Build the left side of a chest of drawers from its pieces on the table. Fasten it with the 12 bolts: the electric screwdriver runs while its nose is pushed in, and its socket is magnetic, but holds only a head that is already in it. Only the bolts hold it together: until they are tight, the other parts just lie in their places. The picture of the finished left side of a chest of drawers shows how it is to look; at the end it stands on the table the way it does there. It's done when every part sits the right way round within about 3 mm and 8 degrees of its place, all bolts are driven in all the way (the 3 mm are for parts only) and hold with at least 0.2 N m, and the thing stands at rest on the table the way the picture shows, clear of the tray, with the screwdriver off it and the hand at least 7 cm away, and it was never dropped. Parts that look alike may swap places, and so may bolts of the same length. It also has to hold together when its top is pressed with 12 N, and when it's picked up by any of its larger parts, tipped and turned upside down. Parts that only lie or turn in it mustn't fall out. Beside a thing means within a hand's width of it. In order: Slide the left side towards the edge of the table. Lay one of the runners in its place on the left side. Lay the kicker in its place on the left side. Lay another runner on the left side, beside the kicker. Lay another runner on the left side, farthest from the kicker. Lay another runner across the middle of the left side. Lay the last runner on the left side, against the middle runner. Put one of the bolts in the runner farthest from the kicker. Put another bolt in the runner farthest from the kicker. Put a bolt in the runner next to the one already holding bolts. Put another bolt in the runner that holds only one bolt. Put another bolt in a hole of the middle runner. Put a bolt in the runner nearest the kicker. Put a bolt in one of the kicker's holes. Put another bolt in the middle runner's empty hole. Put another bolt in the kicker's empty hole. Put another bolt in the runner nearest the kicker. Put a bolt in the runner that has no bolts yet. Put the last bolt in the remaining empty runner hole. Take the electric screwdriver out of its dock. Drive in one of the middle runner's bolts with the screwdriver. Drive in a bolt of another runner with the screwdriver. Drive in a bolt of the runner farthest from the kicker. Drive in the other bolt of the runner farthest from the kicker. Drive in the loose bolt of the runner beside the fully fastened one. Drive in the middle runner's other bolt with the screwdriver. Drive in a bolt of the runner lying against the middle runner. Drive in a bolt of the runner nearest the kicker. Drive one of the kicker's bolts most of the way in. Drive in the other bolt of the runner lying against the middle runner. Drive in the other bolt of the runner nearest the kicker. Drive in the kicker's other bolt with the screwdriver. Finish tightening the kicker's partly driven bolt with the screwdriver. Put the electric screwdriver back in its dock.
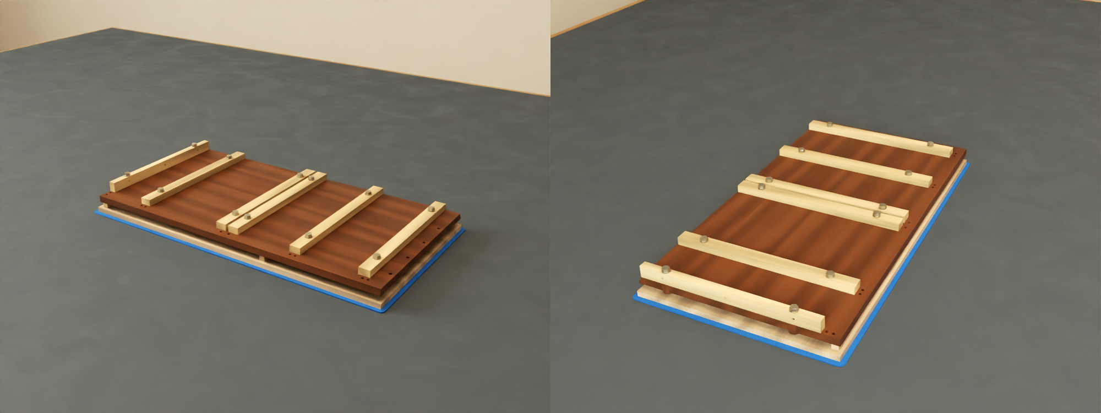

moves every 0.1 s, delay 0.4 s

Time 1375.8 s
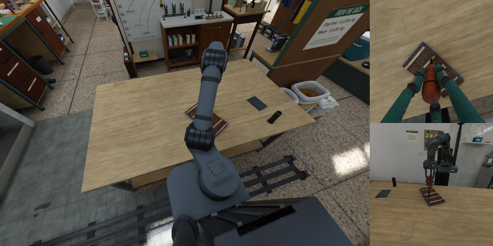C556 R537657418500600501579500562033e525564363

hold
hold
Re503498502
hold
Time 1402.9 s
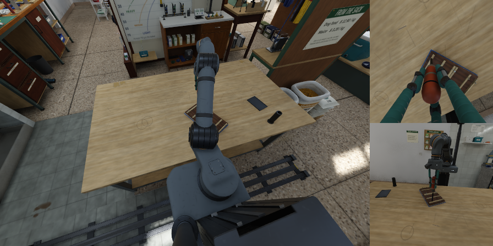C556 R525654429500600500591500541033e520572371

hold
hold
hold
hold
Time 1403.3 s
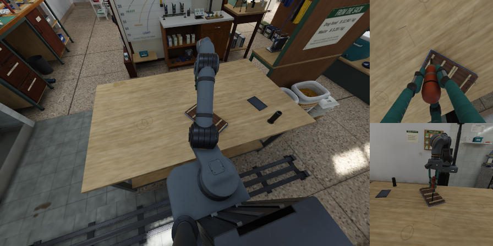C556 R525654429500600500591500541033e520572371

hold
R500498500
hold
R500498500
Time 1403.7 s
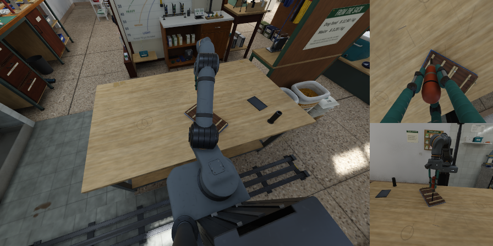C556 R525654429500600500591500541033e520572371

hold
hold
hold
hold
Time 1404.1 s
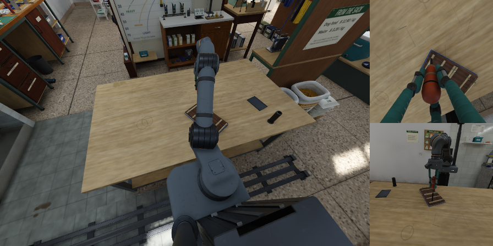C556 R525653430500600500591500541033e521572371

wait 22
R500499500
R500501500
R500502500
hold
hold
hold
hold
hold
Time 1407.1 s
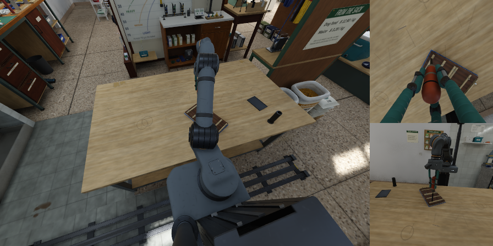C556 R525654430500600500591500541033e520572371

hold
R500499500500500501500
hold
hold
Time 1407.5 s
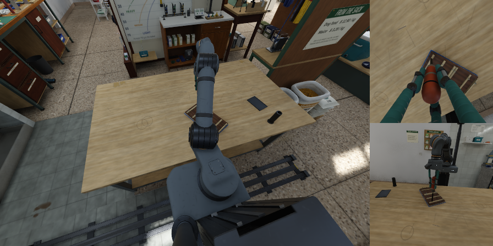C556 R525654430501600500591500541033e520572371

R499499499
hold
hold
hold
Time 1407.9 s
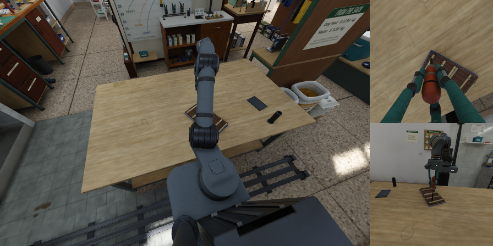C556 R525654430500600500591500541033e521572372

hold
hold
hold
hold
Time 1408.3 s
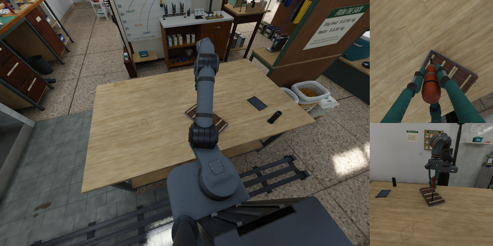C556 R525654430500600500591500541033e520572371

hold
hold
hold
hold
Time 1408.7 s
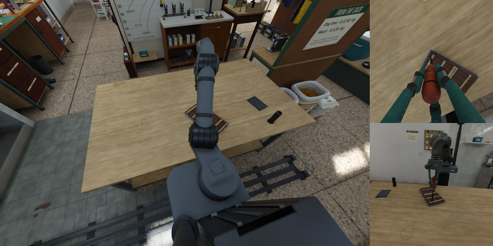C556 R525654430500600500591500541033e520572371

hold
hold
hold
hold
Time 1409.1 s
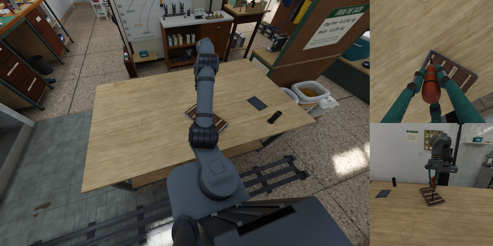C556 R525654430501600500591500541033e520572371

hold
hold
hold
hold
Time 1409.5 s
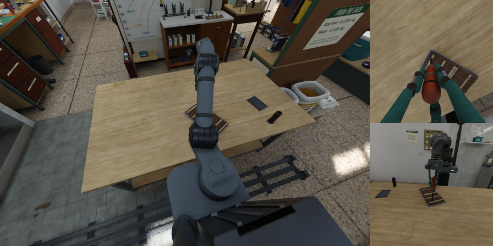C556 R525654430501600500591500541033e520572371

hold
R500499500
R501499500
hold
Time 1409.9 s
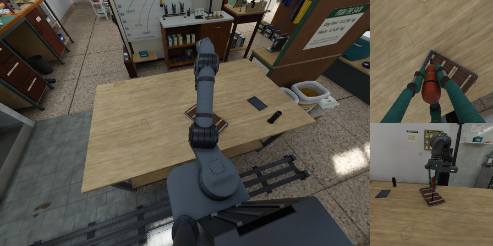C556 R525654430501600500591499541033e520572371

R501499500
R502499500
hold
hold
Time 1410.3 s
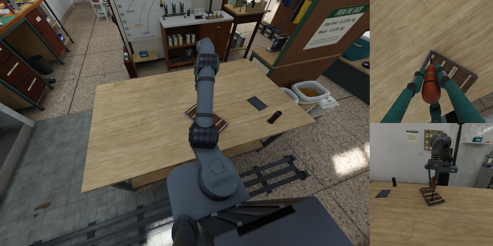C556 R525654430500600500591500541033e521572371

hold
hold
hold
hold
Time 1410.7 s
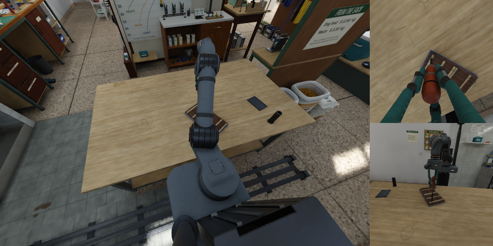C556 R526654430500600500591500541033e521572372

hold
hold
hold
hold
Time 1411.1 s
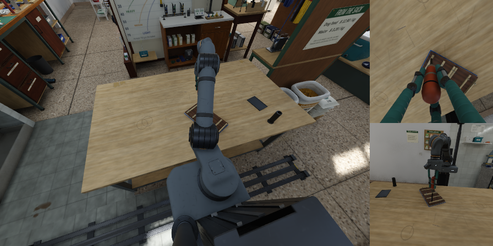C556 R526654430500600500591500541033e521572372

hold
hold
hold
hold
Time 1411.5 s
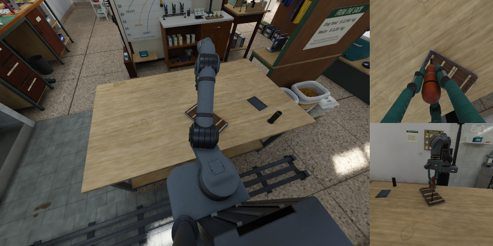C556 R526654430500600500591500541033e521572372

hold
hold
hold
hold
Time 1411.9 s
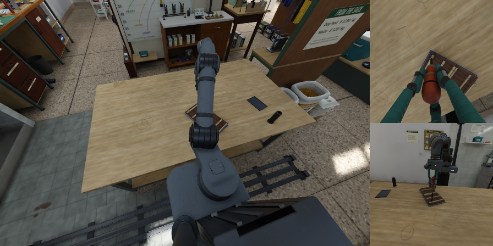C556 R526654430500600500591500541033e521572372

hold
hold
hold
hold
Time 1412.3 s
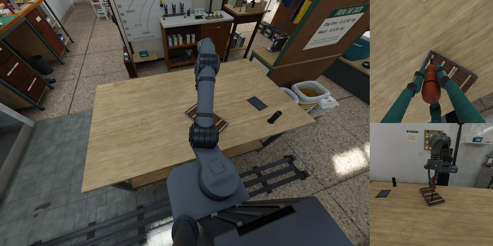C556 R526654430500600500591500541033e521572372

hold
hold
hold
hold
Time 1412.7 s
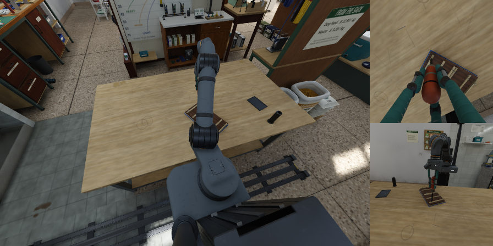C556 R526654430500600500591500541033e521572372

hold
hold
R500503500
R500507500
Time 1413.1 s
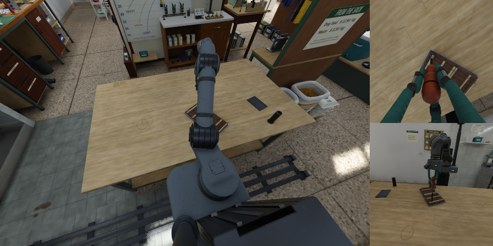C556 R526654430500600500591500541033e521572372

R499509500
R499508500
R499506500
R500505500
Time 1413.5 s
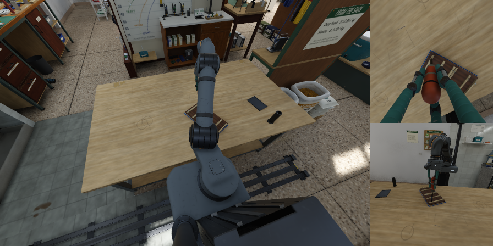C556 R526655430500600500591500541033e521572372

hold
hold
R499505500
hold
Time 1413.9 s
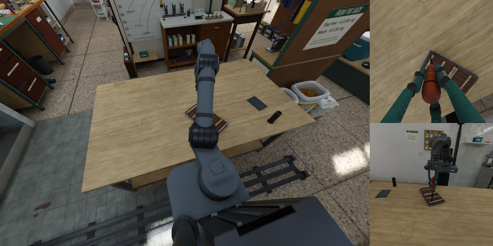C556 R526656430500600500591500541033e521572372

R499506500
hold
hold
hold
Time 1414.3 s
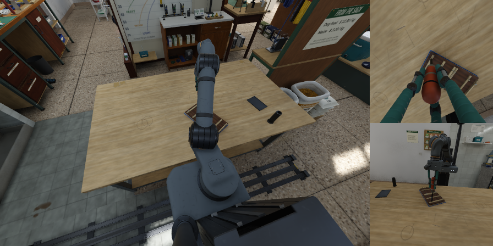C556 R526656430500600500591500541033e521573372

hold
hold
hold
hold
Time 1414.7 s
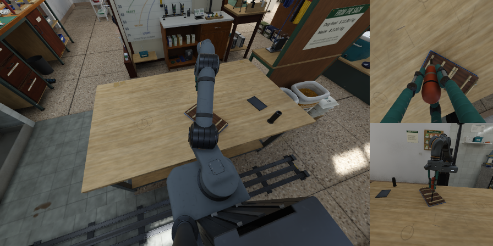C556 R526656430500600500591500541033e521572372

hold
hold
R500505500
R500506500
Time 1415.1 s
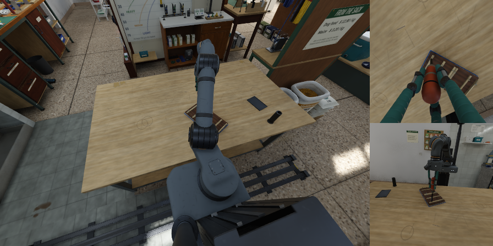C556 R526656430500600500591500541033e521573372

hold
hold
hold
hold
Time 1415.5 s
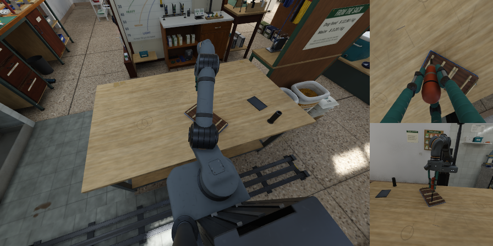C556 R526656430500600500591500541033e521573372

hold
hold
hold
hold
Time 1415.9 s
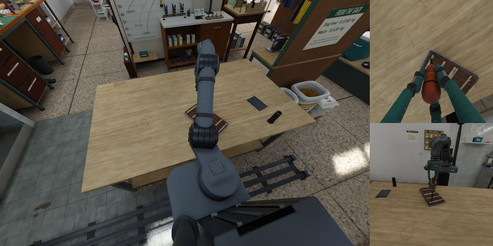C556 R526656430500600500591500541033e521573372

R499506500
hold
hold
hold
